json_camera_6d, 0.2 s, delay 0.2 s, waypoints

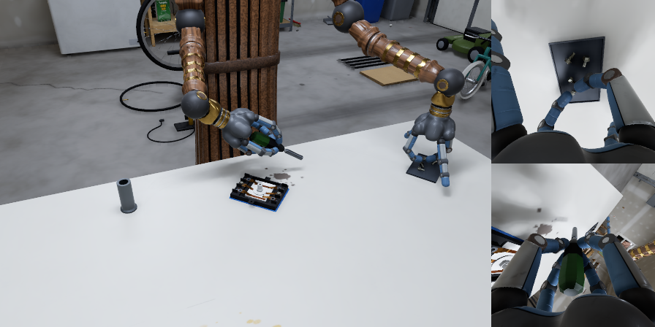R 87 -60 1237, 82 39 41, 57 -60 -57, 27, tips 0 -23 178, 25 -1 178, 0 23 178, -22 0 179. L 600 -8 1310, -1 83 56, 100 -2 5, 13, tips 0 16 163, 146 0 158, 0 -16 163, -146 0 158. Base. Camera 745, 1 -83 -56
{"right": {"position": [0.087, -0.060, 1.237], "rotation": [-0.028, -0.700, 0.713, 0.568, -0.598, -0.565], "gripper": 0.027, "thumb": [0.000, -0.023, 0.178], "index": [0.025, -0.001, 0.178], "middle": [0.000, 0.023, 0.178], "ring": [-0.022, 0.000, 0.179]}, "left": {"position": [0.600, -0.008, 1.310], "rotation": [-0.055, -0.559, 0.827, 0.998, -0.019, 0.053], "gripper": 0.013, "thumb": [0.000, 0.016, 0.163], "index": [0.146, 0.000, 0.158], "middle": [0.000, -0.016, 0.163], "ring": [-0.146, 0.000, 0.158]}, "base": [0.000, 0.000, 0.000]}

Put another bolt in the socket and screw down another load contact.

{"right": {"position": [0.087, -0.060, 1.237], "rotation": [-0.024, -0.700, 0.714, 0.570, -0.596, -0.566], "gripper": 0.012, "thumb": [0.000, 0.004, 0.161], "index": [-0.012, 0.000, 0.153], "middle": [0.000, -0.013, 0.154], "ring": [0.016, -0.001, 0.152]}, "left": {"position": [0.605, 0.010, 1.323], "rotation": [-0.081, -0.558, 0.826, 0.997, -0.037, 0.072], "gripper": 0.013, "thumb": [0.000, 0.016, 0.163], "index": [0.146, 0.000, 0.158], "middle": [0.000, -0.017, 0.163], "ring": [-0.146, 0.000, 0.157]}, "base": [0.000, 0.000, 0.000]}
